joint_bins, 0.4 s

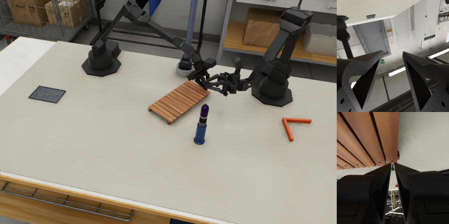R joints 85 36 79 -25 33 -136, 160 133 44, 28 53 -80, -86 51 4, 6. L joints 35 0 141 138 59 10, 333 134 196, 34 -94 1, 91 33 26, 36. Camera 1261 138 887, -72 -12 -69, -21 98 4

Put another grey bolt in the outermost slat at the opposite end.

128 129 128 129 126 128 7 128 128 128 128 128 128 137
